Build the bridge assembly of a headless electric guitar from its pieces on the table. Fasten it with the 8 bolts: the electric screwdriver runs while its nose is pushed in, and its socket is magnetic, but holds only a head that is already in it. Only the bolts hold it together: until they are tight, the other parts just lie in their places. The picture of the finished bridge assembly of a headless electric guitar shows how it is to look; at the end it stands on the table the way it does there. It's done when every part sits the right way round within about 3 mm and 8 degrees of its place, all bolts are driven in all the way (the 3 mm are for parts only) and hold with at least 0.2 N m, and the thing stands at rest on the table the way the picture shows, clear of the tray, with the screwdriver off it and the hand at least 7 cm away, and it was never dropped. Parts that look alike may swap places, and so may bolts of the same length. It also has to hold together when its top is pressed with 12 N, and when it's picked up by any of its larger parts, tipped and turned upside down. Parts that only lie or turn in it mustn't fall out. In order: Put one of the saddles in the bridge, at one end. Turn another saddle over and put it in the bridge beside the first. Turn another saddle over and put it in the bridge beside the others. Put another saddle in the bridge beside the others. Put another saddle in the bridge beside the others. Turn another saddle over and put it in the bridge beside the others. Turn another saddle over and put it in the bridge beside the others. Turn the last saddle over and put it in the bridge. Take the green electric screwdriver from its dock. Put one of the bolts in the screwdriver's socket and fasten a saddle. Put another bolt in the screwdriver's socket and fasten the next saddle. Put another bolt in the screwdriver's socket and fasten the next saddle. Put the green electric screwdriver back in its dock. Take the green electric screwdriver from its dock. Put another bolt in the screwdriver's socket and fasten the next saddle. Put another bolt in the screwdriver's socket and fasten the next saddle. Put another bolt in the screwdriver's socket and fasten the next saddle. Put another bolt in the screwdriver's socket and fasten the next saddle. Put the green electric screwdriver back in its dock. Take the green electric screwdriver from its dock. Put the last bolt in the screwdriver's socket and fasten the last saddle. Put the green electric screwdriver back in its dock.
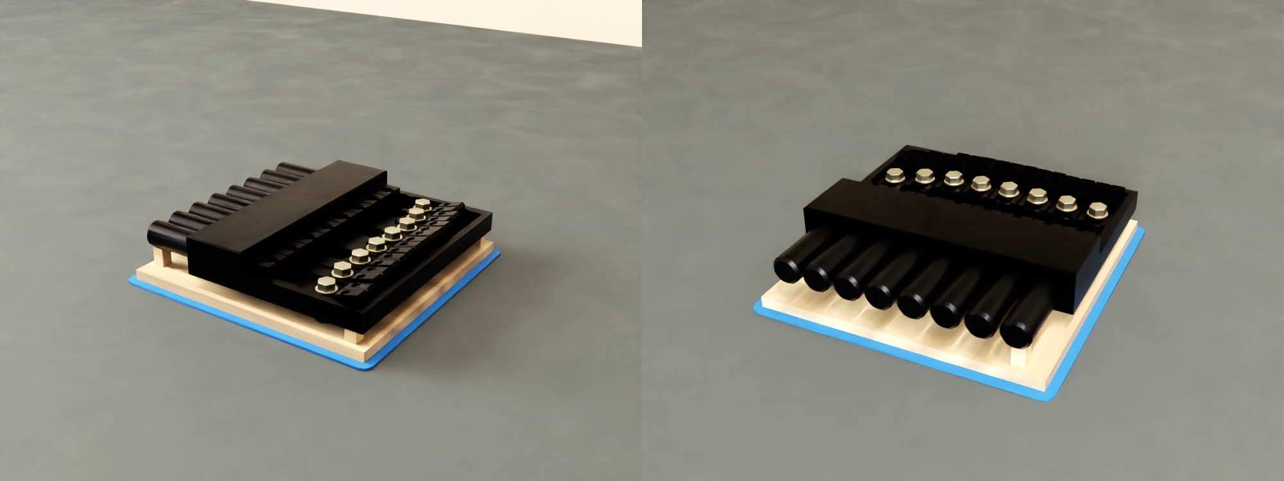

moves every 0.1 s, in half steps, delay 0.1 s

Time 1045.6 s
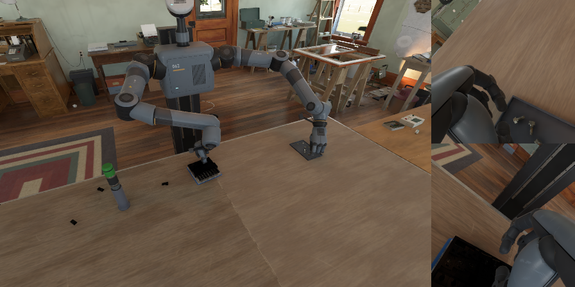C537 R478671446500600500461500592005t518531607i525562608m506544574r487540565e411595439 L619674460500600500514500599005t517469608i525439609m506456575r487460567e585585549

Rt499497502i500503502m500500502r500500502
Rt499495502m500500503
hold
hold
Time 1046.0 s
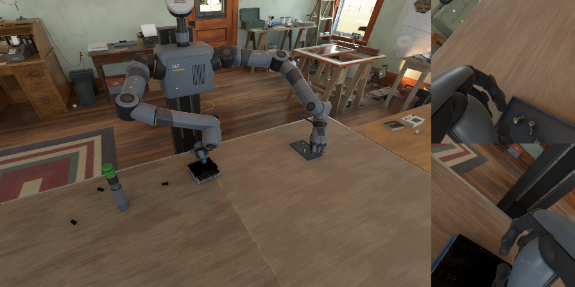C537 R478672446500600500458500591004t518532607i525561609m506544574r487540566e412596439 L619674460500600500514500599005t517469608i525439609m506456575r487460567e585585549

hold
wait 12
R499502502
R499506502
R499508502
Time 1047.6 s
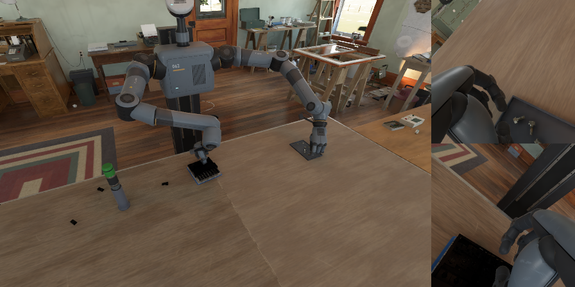C537 R478672446500600500458500591007t517530608i525563609m506544575r487540566e412596439 L619674460500600500514500599005t517469608i525439609m506456575r487460567e585585549

R500508500
R500506500
R500504500
R500504500
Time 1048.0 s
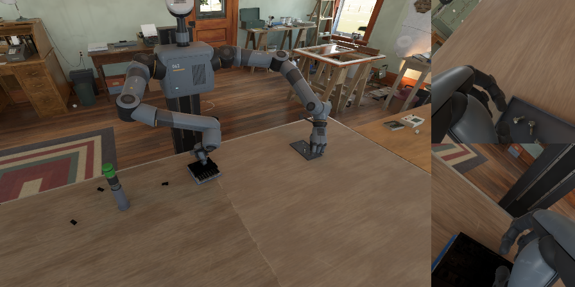C537 R478673446500600500458500591007t517530608i525563609m506544575r487540566e412597439 L619674460500600500514500599005t517469608i525439609m506456575r487460567e585585549

hold
R499502502
R499502502
R498504499
